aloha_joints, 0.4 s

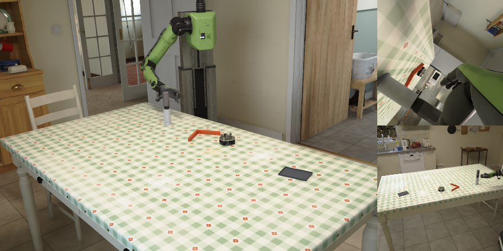R joints -21 38 100 11 -54, 491 -355 133, 91 -41 -7, 41 91 -5, 96, tips 15 -12 123, 21 104 125, 4 106 125, -13 107 121. Torso joints 730. Base. Camera 2622 -756 686, -92 23 -32, 25 97 -5
[-0.367, 0.671, 1.742, 0.187, -0.946, 1.00, 0.015, -0.012, 0.123, 0.021, 0.104, 0.125, 0.004, 0.106, 0.125, -0.013, 0.107, 0.121, 0.730, 0.000, 0.000, 0.000]

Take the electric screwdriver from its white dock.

[-0.196, 0.552, 1.655, 0.043, -1.029, 1.00, 0.016, -0.012, 0.123, 0.021, 0.106, 0.125, 0.004, 0.105, 0.125, -0.012, 0.107, 0.121, 0.730, 0.000, 0.000, 0.000]
